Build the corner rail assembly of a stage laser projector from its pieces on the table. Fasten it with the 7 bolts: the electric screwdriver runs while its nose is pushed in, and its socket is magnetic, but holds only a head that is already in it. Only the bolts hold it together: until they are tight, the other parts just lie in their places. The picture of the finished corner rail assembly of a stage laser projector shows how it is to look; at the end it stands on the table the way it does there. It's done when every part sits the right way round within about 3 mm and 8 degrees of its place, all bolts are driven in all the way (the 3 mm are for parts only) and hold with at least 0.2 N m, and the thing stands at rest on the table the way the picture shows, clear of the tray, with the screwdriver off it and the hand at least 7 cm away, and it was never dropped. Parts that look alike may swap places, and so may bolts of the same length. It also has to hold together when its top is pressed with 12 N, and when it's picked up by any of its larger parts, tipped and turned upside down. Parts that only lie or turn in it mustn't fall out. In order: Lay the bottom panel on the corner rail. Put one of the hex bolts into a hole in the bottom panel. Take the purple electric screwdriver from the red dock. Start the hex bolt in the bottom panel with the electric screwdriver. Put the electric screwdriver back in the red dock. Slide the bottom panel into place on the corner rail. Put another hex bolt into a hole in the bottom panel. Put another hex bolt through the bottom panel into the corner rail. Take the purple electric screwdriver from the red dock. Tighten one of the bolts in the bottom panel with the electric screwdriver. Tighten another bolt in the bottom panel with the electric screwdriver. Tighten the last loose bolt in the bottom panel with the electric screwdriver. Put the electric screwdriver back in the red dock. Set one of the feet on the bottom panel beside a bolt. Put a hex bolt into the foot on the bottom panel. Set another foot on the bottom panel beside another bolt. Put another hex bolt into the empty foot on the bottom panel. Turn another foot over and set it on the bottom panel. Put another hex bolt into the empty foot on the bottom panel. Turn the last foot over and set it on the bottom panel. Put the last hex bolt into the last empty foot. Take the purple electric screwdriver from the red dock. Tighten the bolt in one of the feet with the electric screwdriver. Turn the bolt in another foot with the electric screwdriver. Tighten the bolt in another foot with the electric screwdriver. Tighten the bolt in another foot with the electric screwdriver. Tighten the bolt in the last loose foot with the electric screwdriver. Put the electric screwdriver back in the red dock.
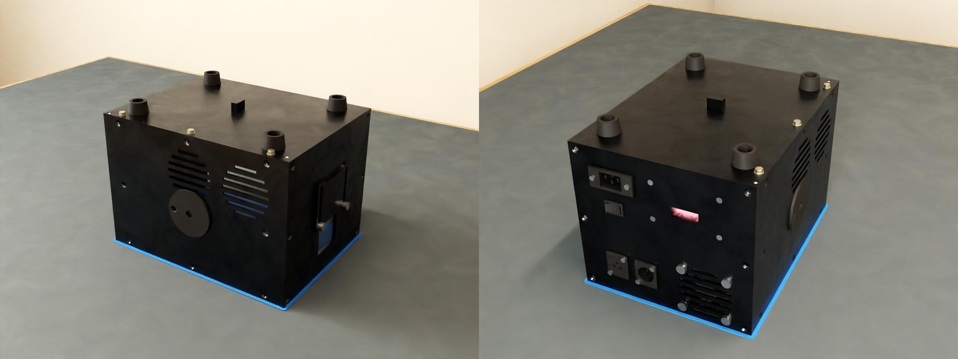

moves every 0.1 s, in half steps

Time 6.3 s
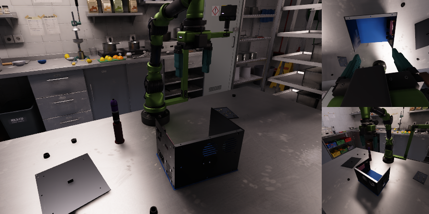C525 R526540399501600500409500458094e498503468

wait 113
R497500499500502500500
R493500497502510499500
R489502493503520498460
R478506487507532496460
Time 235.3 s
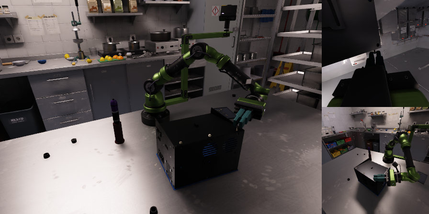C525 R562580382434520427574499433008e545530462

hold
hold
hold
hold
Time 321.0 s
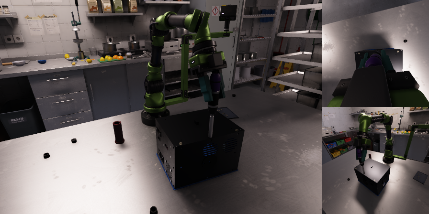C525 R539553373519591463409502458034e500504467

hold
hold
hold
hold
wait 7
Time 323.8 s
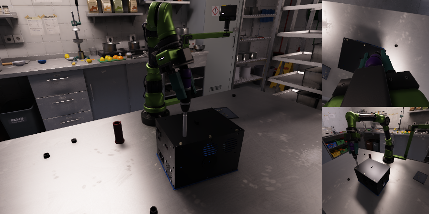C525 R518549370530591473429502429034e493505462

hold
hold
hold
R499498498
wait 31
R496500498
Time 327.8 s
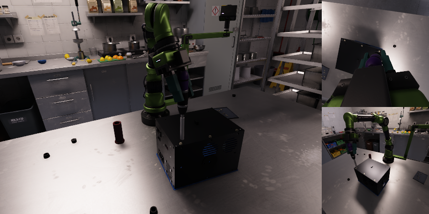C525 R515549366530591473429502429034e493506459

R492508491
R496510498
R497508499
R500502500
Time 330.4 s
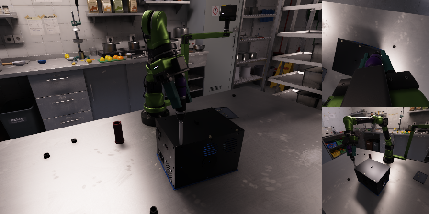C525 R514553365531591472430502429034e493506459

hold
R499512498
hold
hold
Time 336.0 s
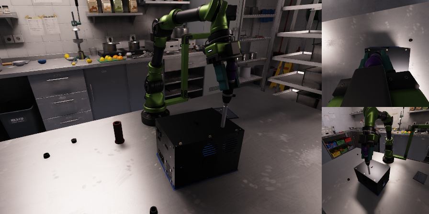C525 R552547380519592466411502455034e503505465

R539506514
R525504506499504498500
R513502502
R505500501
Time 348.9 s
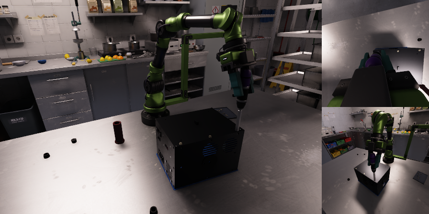C525 R564553382519591464409502458034e507506464

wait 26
R500510500
R500508500
R500502500
R495496499
R486488497501500502500
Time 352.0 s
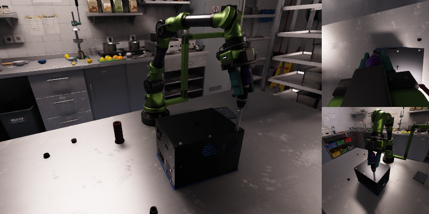C525 R563552381519591465410503457034e507506464

R473482493502500503500
R450472491501500509500
R427470488501498513500
R414478489502496511500
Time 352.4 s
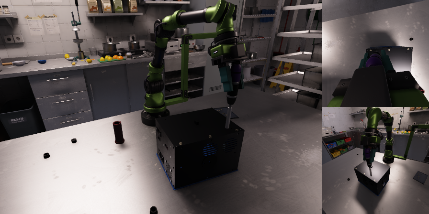C525 R552548379515593466410498456035e505506464

R400486490503496510500
R391490494505498511500
R387492499506498510500
R385496507505496509500
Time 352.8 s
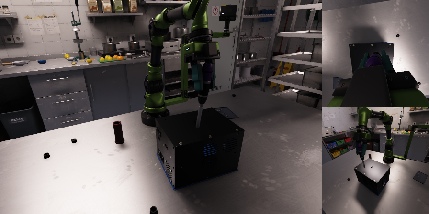C525 R529547378509595470411493454035e499504467

R385498511506496506500
R388502516506496506500
R391504521506496506500
R392504530508496505500
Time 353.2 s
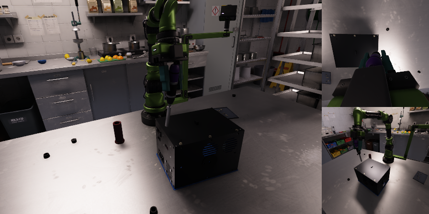C525 R505547382506596474413492451035e493502472

R394504537508494502500
R395508543507494500500
R398510548504496500500
R402510555503496498500
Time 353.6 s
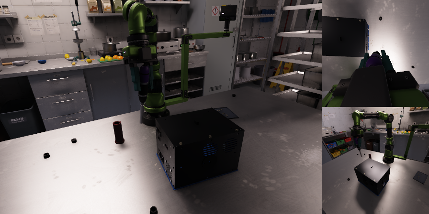C525 R483549391507597478415494447035e489501479

R408512561505494497500
R415516568504494495500
R418518573501494495500
R426520578500494493500
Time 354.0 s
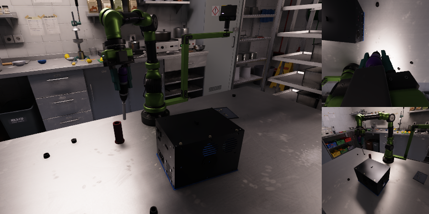C525 R464553405512597480418498443035e487500487

R433524583498492492500
R441528587494492490500
R449530585493492488500
R458534582492494491500
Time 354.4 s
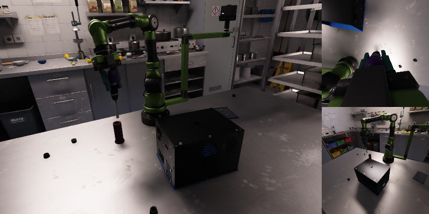C525 R452560423521595476421502439035e487500497

R469534573490494492500
R479530557491496494500
R487524541494496494500
R492516526
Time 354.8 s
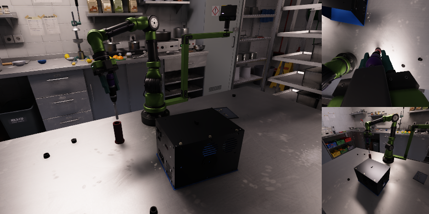C525 R448566434526592472423502436035e488501504

R497508514497498499500
R500504507
R499500503
hold
hold
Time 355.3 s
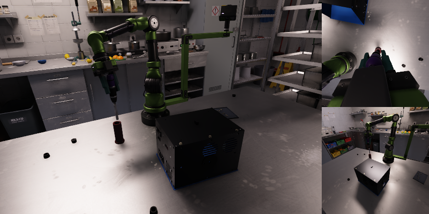C525 R447567435526592471424501436035e488501505

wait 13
R500500500
R500502500
R500508500
R500514500499500503500
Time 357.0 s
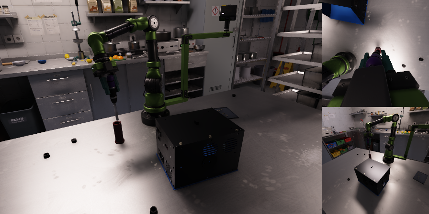C525 R447568435526592471423501436035e488501505

R499526498
R497538499499500503500
R498550501
R500558500
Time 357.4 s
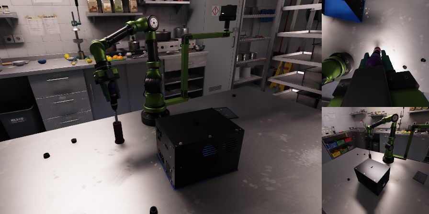C525 R447577435525592470424500436035e487501504

R500560500
R500558500
R500550500
R500542500
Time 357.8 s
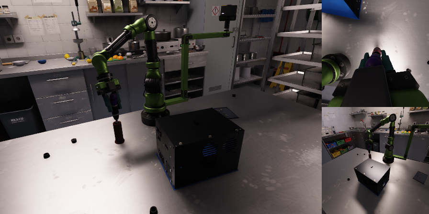C525 R447588435525592470423500436035e486500497

R500532500
R500526500
R501518502
R500514500
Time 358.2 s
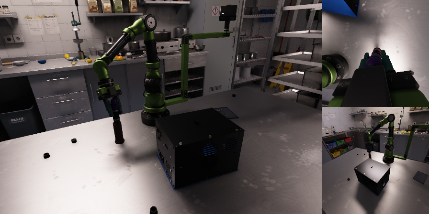C525 R447595435525592471424500436035e485500493

R500510500
R502508499
R502504499498500501500
hold
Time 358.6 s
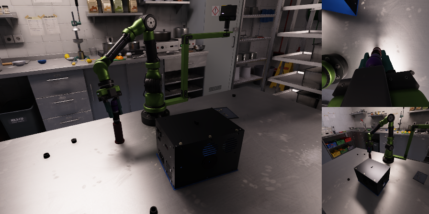C525 R447596435524593471423499436035e485500492

R501502497
hold
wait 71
R501504497498500501523
hold
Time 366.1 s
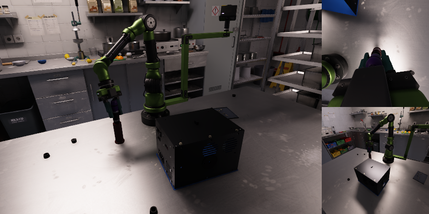C525 R447596435524593471423500436035e485500492

hold
hold
hold
hold
hold
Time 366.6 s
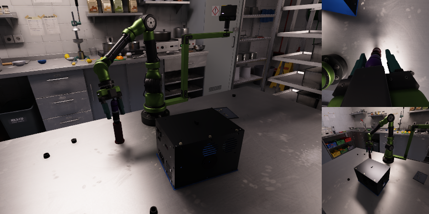C525 R447596435524593470423499436058e485500492

R501498502
R499494503
R496484505
R492472510
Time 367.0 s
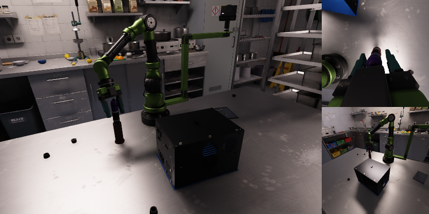C525 R446594436524593470424499436058e485500493

R489458513
R486446516
R484438517502502499500
R482432516502504499500
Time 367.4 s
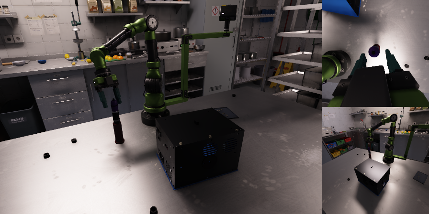C525 R444584439523593470423499436058e487501501

R478428511503508501500
R473424502505516501500
R467420492508526502500
R459422483511536503486
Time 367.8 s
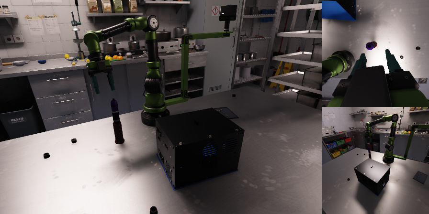C525 R437565439518594471414500449058e488501504

R450430476515546505500
R443442471513552506500
R439454469511556507500
R435466469511558507500
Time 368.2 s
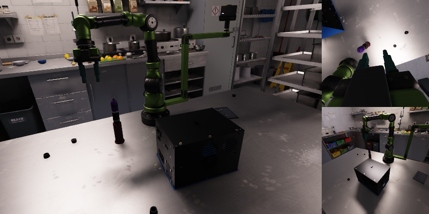C525 R425554433503597477401500485044e486500494

R432478469509560506500
R430490470505560509500
R431502472503560510500
R430510473502560508500
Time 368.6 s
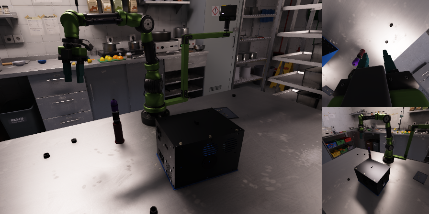C525 R411552426489598483404494529044e482501481

R429520471501560509500
R429530471496558509500
R431542474495558510500
R432554476494556509500
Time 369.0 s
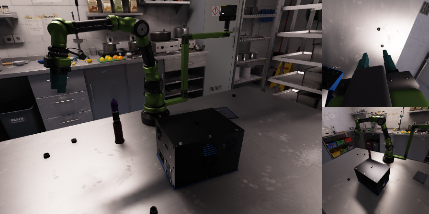C525 R396559420477597489426490566044e477504467

R434566477491552508500
R435576478491548508500
R442586481491546508500
R449594482490540506500
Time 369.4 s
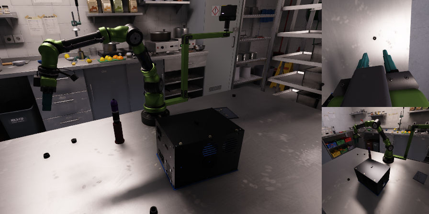C525 R383576415469595492454492588044e471511454

R456600485490534506500
R461602486490528506500
R469604488491524505500
R475604489492520502500
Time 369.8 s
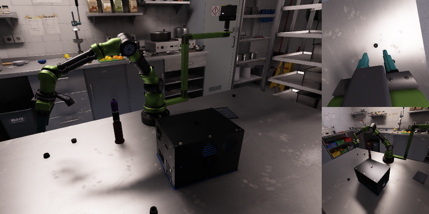C525 R375598412464593493473497596044e465519444

R480600494494516501500
R485590498497512502500
R491574496497508502500
R495558499
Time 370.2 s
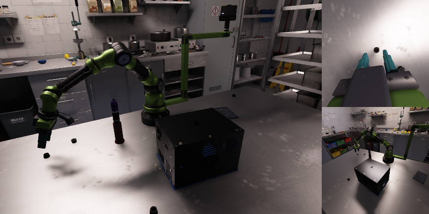C525 R372614411463593493481499598044e460528438

R496542498498502501500
R497528499498502501500
R497518499
R500512500
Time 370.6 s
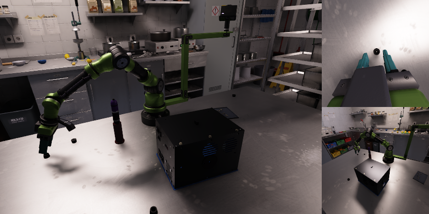C525 R371621411463592493482500598044e458531437

R499506498
hold
R500500500500502500500
hold
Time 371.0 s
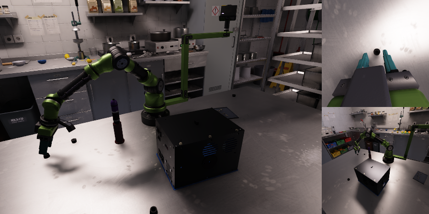C525 R371622411463592493483500599044e457531436

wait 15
R500502500
R497508499
R494514501
R492520502
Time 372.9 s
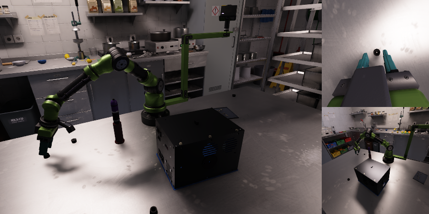C525 R370623411463593493483500599044e457532436

R491524501
R491524501
R494522501
R497516502
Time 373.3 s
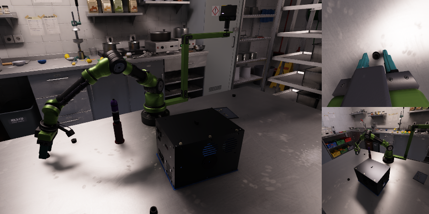C525 R369628411463593493483500599044e454535435

R498512501
R500508500
hold
hold
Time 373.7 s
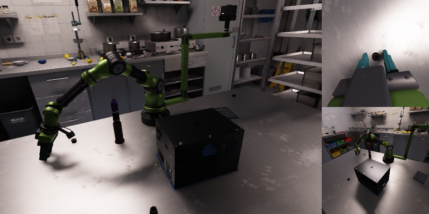C525 R369630411463592493483500599044e453536435

R500500500500500500460
R500500500500500500460
R500500500500500500460
hold
hold
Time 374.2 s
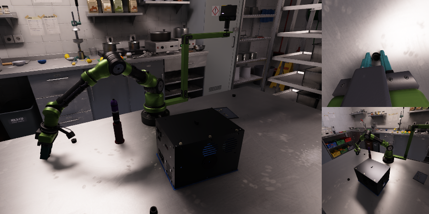C525 R369630411463592493483500599023e453536435

R500500500500500500472
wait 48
R500498500
R502492499
R503484498500498500500
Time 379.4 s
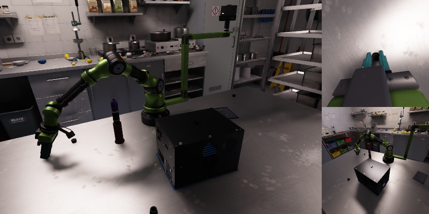C525 R369629411463592493483500599023e454535435

R514476492499496498500
R523468484499492498500
R539460472500488496500
R554454462500484496500
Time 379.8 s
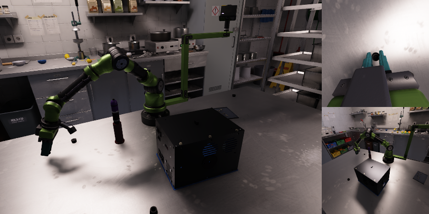C525 R372624409464593491479501598023e458531437

R570454453499478494500
R579456450499474494500
R585458448499474494500
R590460448499474494500
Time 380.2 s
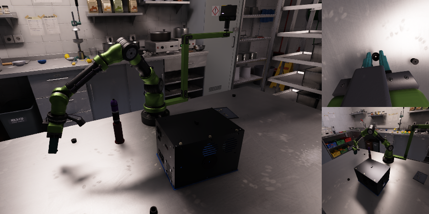C525 R390613398470594484461503592023e467522440

R594460450497472495500
R595462452497472495500
R595464456499472494500
R598466457500470496500
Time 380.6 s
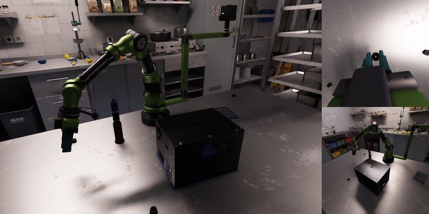C525 R410605388478595477443507582023e476515446

R597468460501470497500
R598468461500470496500
R599468466498470497500
R601468469499468498500
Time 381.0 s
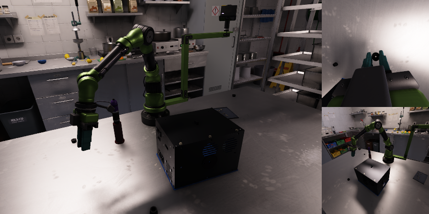C525 R432598380485595472426508567023e483510452

R601468474500468500500
R600470476500468500500
R601470478497468499500
R604472479497468499500
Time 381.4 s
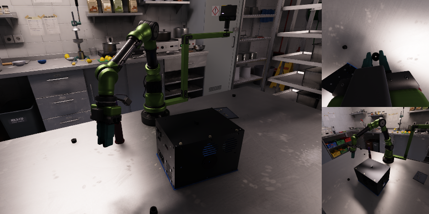C525 R453591376492595469413509548023e489507458

R605472483498468501500
R607472487499466503500
R606474490499466503500
R607474491498466504500
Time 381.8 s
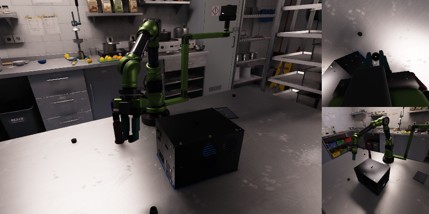C525 R476585373498594466403507525023e492504463

R605478495496466505500
R603480496496466505500
R598484499498466504500
R590488502496470505500
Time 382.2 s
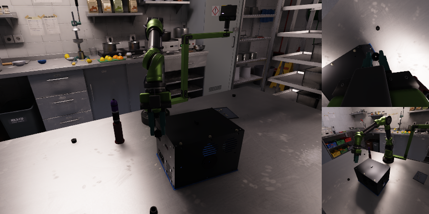C525 R495581372503593464400504503023e495503467

R575494504496474505500
R559498504498480504500
R540502501498486501500
R526504501498492501500
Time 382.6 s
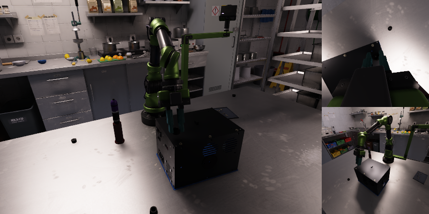C525 R511580373507593463401501485023e497503468

R513504502
R505502501500498500500
hold
hold
